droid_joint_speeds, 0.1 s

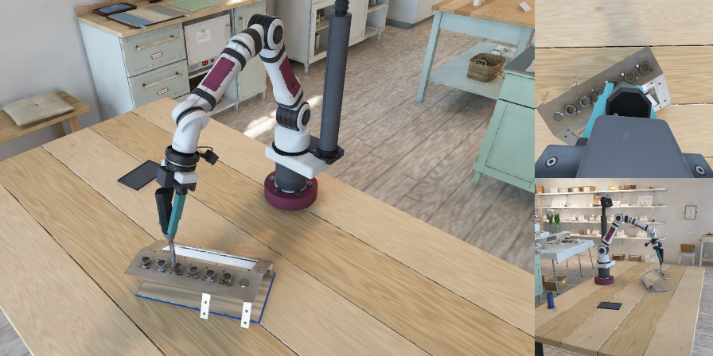R joints -10 22 94 -22 51 7, 488 58 233, 36 -3 -93, -11 -99 -1, 28. Camera 838 678 850, -59 -55 -59, -68 73 0

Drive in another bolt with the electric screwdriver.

[0.01, 0.01, -0.01, 0.01, 0.00, -0.01, 1.00]
